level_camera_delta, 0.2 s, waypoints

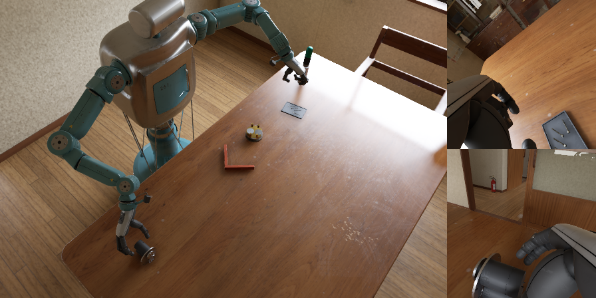R -303 1204 493, 45 82 -35, -62 0 -78, 66, tips 15 6 124, 24 87 125, 6 87 125. L 347 1098 1250, 0 100 0, -93 0 36, 26, tips 16 -18 107, 16 -75 107, 6 -44 74. Base. Camera 2031, 1 79 61, 100 -1 0

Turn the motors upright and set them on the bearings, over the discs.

R504507497500500500501t500500500i500500500m500500500 L500500500500500500501t500500500i500500500m500500499
